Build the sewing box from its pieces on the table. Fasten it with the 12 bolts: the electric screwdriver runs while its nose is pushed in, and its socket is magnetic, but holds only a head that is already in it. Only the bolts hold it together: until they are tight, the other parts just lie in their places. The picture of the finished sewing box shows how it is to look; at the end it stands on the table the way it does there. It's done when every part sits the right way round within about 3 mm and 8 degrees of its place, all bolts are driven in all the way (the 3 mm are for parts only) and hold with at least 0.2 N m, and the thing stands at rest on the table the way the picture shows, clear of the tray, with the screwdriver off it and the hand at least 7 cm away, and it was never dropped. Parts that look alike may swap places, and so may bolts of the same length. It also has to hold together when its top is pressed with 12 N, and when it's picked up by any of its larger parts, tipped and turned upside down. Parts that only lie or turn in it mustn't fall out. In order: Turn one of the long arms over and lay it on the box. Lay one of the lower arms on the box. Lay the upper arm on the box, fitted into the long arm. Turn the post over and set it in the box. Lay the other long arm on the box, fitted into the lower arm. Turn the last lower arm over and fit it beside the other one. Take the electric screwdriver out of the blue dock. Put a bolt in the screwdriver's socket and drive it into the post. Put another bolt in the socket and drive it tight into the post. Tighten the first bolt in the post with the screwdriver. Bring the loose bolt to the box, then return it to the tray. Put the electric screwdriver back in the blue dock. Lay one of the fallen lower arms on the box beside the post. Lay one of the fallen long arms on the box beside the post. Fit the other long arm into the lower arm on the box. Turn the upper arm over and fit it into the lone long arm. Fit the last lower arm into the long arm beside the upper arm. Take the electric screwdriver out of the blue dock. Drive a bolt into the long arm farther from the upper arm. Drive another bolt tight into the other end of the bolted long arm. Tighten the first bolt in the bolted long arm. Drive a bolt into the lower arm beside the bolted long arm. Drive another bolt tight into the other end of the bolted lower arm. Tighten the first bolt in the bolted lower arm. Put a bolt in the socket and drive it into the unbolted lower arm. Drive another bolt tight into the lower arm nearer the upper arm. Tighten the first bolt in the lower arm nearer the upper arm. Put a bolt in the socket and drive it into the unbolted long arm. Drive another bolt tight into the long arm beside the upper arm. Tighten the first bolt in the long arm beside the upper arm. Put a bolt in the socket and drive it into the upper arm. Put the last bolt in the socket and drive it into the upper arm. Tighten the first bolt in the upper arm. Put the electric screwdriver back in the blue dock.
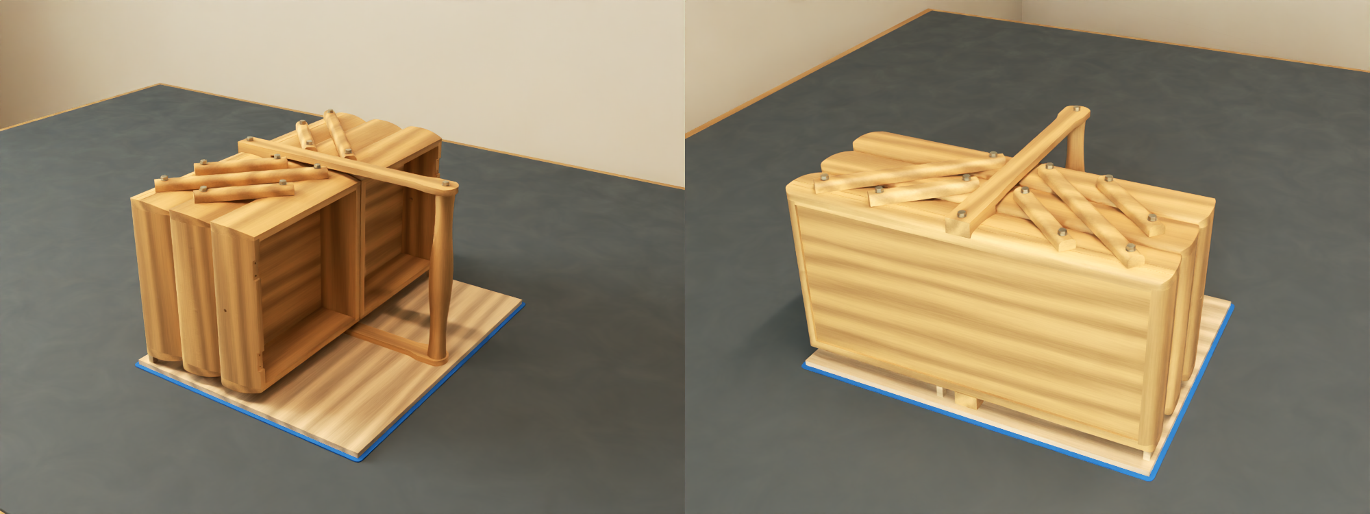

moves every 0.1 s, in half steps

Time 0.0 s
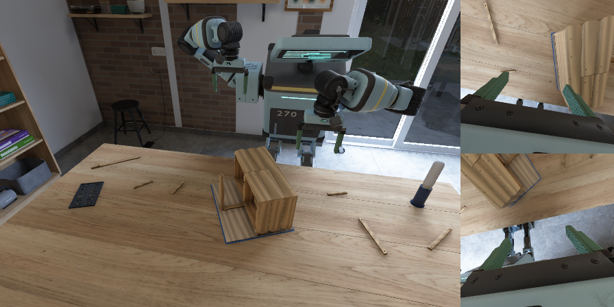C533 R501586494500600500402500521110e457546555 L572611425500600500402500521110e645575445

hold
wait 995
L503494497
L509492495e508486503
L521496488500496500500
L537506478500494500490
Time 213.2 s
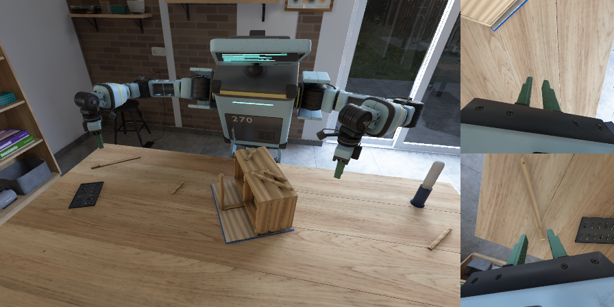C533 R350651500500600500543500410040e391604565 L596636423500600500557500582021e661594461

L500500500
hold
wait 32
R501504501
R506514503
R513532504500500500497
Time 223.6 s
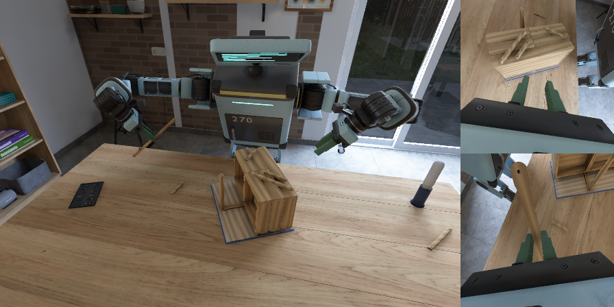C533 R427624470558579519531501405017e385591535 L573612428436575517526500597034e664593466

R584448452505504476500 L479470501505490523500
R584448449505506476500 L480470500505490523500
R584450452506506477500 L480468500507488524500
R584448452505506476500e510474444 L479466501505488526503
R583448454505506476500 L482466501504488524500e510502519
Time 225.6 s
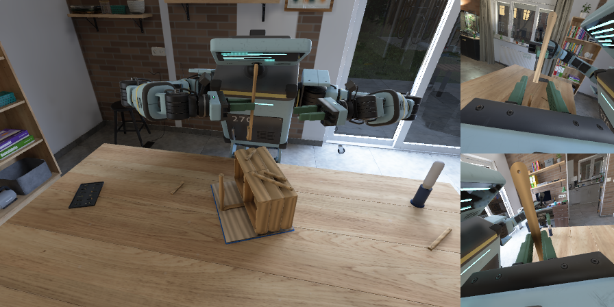C533 R520570424599504515515500401017e414579472 L552579426401502487487500599039e669594475

R533486491500502494500 L489496500
R514496497500502497500
R504500499 L497500500
hold
hold
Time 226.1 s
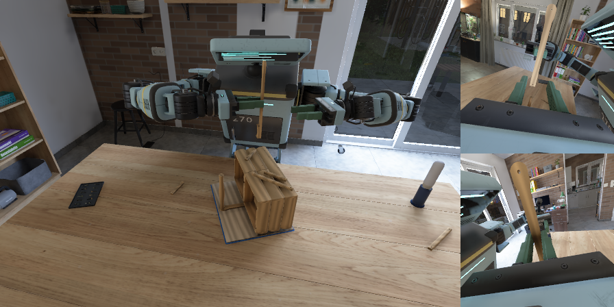C533 R525568423599501513514500401017e417579469 L550578426401501487487500599039e668595474

hold
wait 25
L496500499
L486500497
L472498497499500501503
L452494493
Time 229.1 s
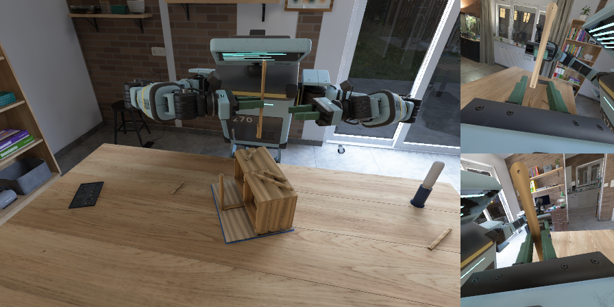C533 R525568423599501514514500401017e417579470 L547578426401500487487500599040e666595470

L438492493500500500495
L431492492500500500495
L431494492
L439496492500500500495
L452496493
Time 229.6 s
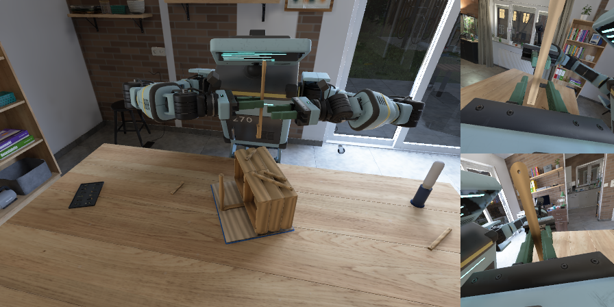C533 R525568423599501514514500401017e417579470 L529577423401500488488501599033e656590454

L466498497500498500495
L479498498500498500495
L489500500
L493500498
hold
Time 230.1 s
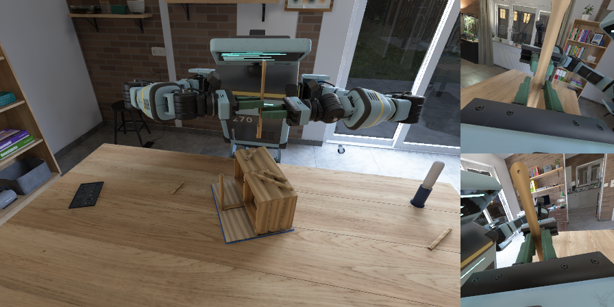C533 R525568423599501514514500401017e417579470 L523576422401500487487501599027e652585450

hold
L500502500500500500495
hold
L500500500500500500495
hold
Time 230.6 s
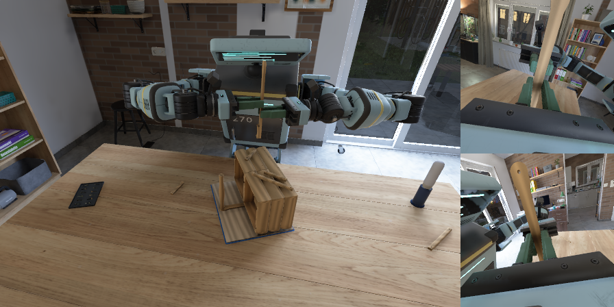C533 R525568423599501513513499401017e417579470 L523576422401500487487501599019e651585450

L500500500500500500495
hold
L500500500500500500495
hold
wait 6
R501500501500498500515
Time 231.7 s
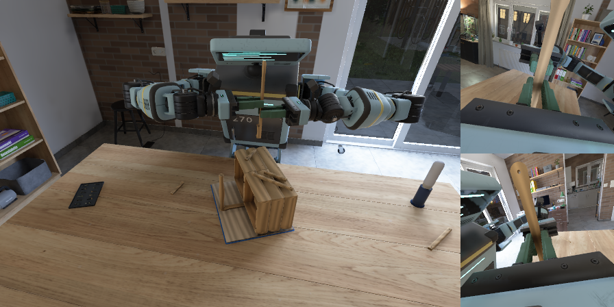C533 R525568423599501514514499401024e417579469 L523576422401500487487501599018e651585450

R501500501500498500514
R500500500
L500500500
hold
R496500499
R490500498
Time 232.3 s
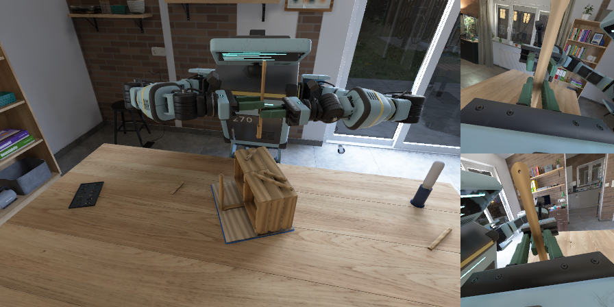C533 R525568423599501514514499401031e417579469 L523576422401500487487501599018e651585450

R479500498
R469500497500502500503
R466500497
R472500497
R482500498
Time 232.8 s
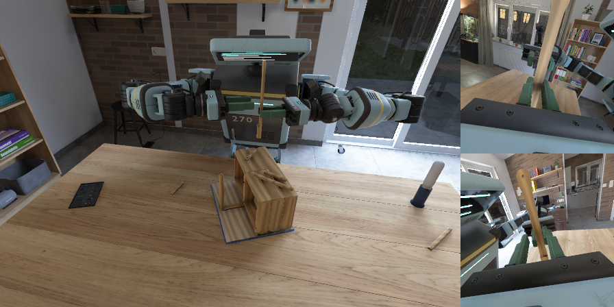C533 R517568422599501513513499401034e413580472 L523576422401500487487501599018e651585450

R493500498
hold
hold
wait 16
R499500501
R496496504 L506504500500500497500
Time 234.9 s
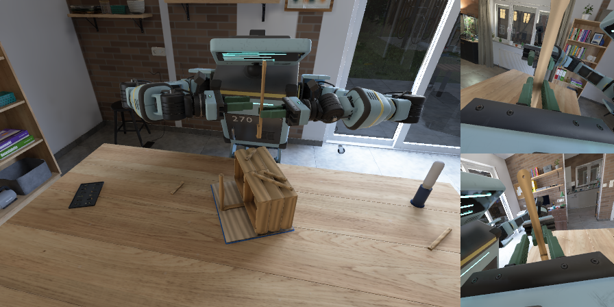C533 R516568422599501513513499401034e413580473 L523576422401500487487501599018e651585450

R489494505 L510510502500500492500
R477494511 L515518505502500482500
R464496518 L517528506503498475500e511458523
R450498526e468498536 L517536506503498469500
R443504530 L513540507505498465500
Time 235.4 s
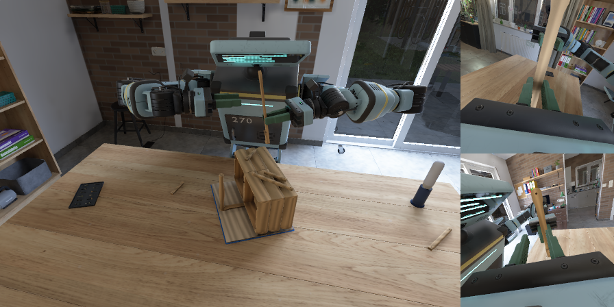C533 R507567426599501513513499401034e408580478 L527584424403522486486501599018e654578454

R439510531 L508544506505498465500
R434516533 L506546506504498463500
R434522533 L501548504505498462500e479474487
R437526533500498500500 L499546504506496463500e474480478
R437528533 L497544506505496465500e469482474
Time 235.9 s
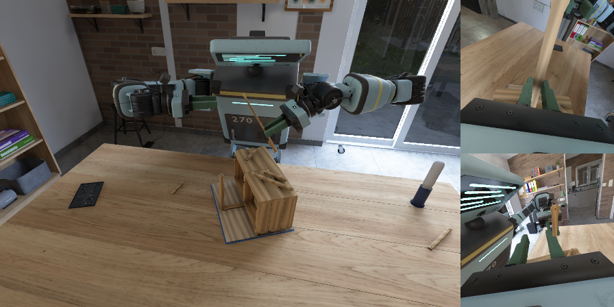C533 R489572435599501514514499401034e397584491 L528596425417553486484500599018e649570453

R439526531 L496544507505498465500e462484472
R439528531 L494544506505498465500e458486471
R437530530 L496542504505498465500e454488469
R437528530 L497540506506498463500e451488467
R439532531 L496542504506498463500
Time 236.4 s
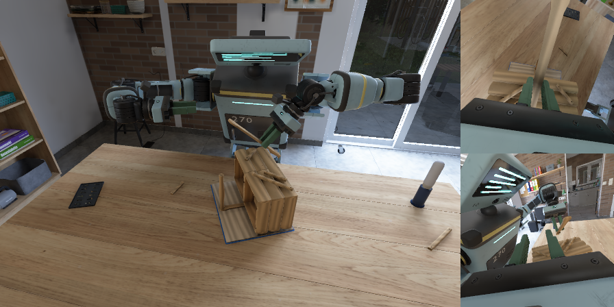C533 R472580443599501514514499401034e390588505 L527608427439579489482500598018e638567444

R440534533 L496542504506498466500
R440534533 L497542506506498466500
R440532533 L497540506505498465500
R440532530 L499540504506498463500
R439532531 L500540506508498465500
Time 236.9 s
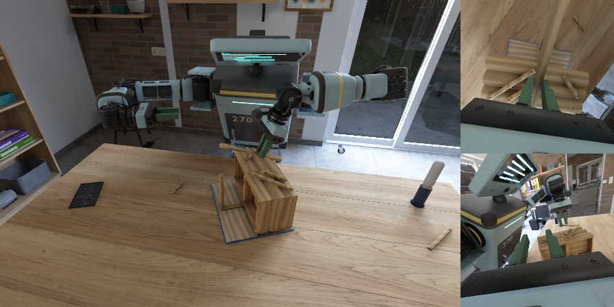C533 R455589451599501514514500401034e386593518 L526619428469595494480500598018e622561437

R439532531 L501540504508498465500
R440530530 L503538506506498466500
R444528529 L504538504505498468500
R453524523 L503536503505498473500
R463518516 L503532503505498482500
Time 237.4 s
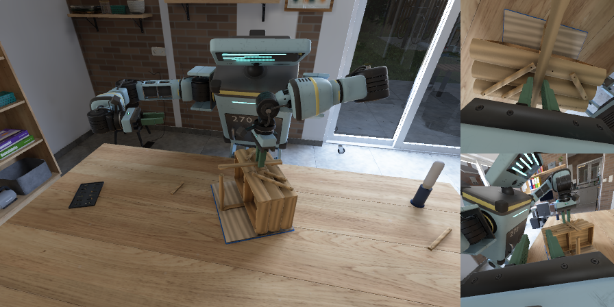C533 R440597458599501514514500401034e385595527 L527629429497600500478499597018e605559433

R474512511 L503522500502500490500
R487506507 L501514499501500496500
R496502504
L500502500500500500500
hold
hold
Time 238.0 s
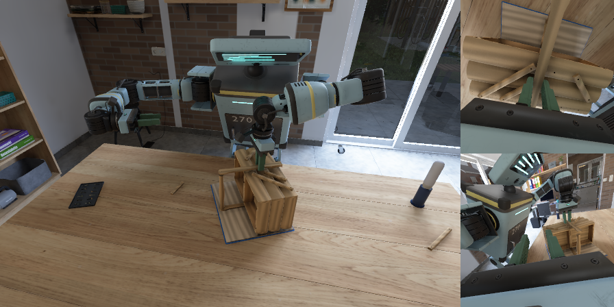C533 R437598460599501514514500401034e385596529 L527632429500600501478499597018e603561432

hold
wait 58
L500502503
L499504504
L499508504e494494503
L500508506
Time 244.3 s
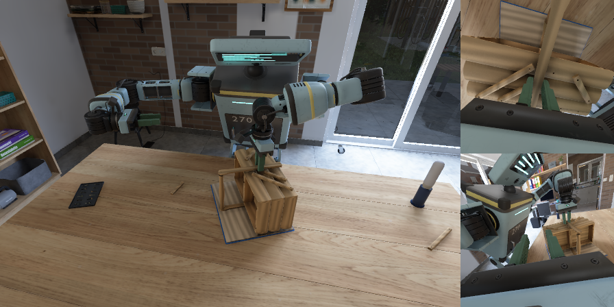C533 R437598460599501514514500401034e385596529 L527633430500600501478499597018e602560432

L498508507
L499508504
L499508501
L499506501
L500506503
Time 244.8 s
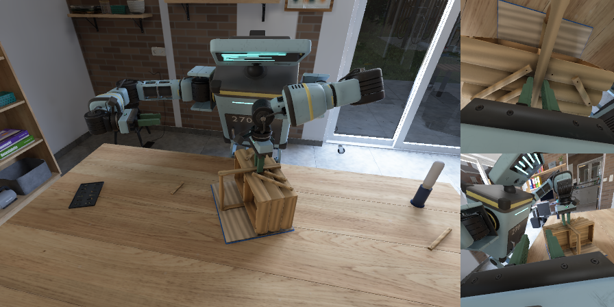C533 R437598460599501514514500401034e385596529 L527635431500600501478499597018e601561432

L501506501
L501506499
hold
L500506500
hold
L500500500
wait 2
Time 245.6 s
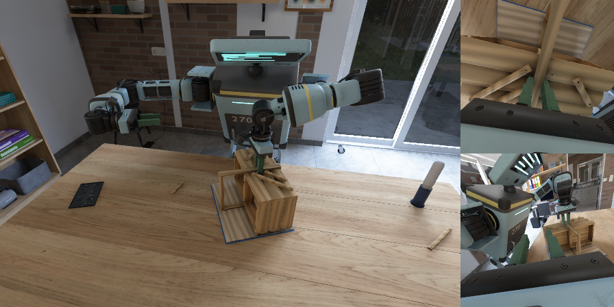C533 R437598460599501514514500401034e385596529 L527636431500600501478499597018e601561432

hold
hold
hold
L500500500499500501514
L500500500499500501507
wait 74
L500496500
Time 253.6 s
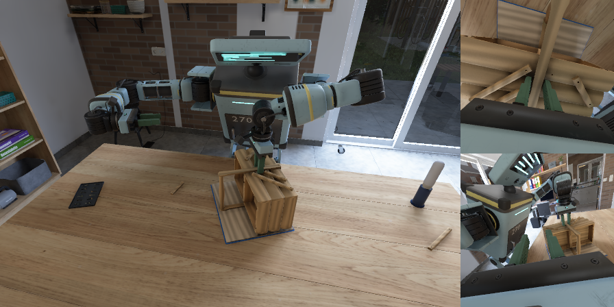C533 R437598460599501514514500401034e385596529 L527636431499600500478500597025e602561432

L500488500
L506478497
L514472495
L531472489500498500500
L551478484500496500500
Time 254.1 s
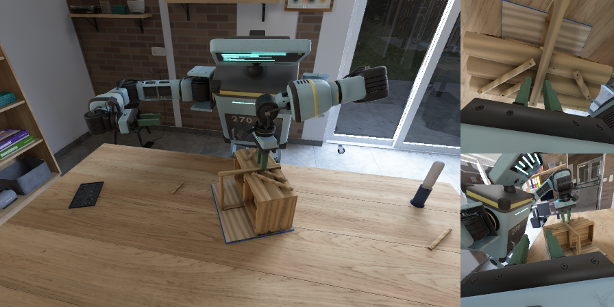C533 R437598460599501514514500401034e385596529 L530630430499600500477500597025e606559433

L574488476500494500500e572500517
L591498473500494497505
L597502471500494497500
L598506469500494500500
L597510471500494500500
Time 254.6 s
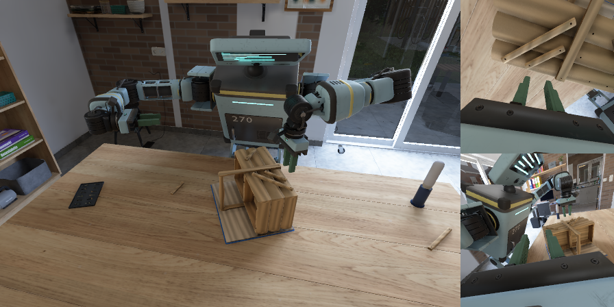C533 R437598460599501514514500401034e385595529 L554629423500600500471500596030e629563440

L597512471500494500500e581544533
L600514471501494499500
L597514471500494497503
L597514471499494499500
L597516471500494500500e558530546
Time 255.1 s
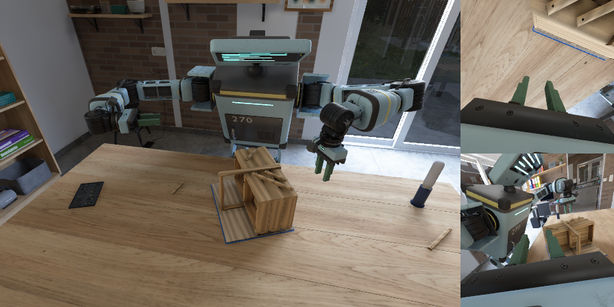C533 R437598460599501514514500401034e385596529 L581633416500600500466500594033e650575451

L597518471500494500500
L594518471499494499504
L594520471500494497500
L595520469500494500500
L598524469500492500500
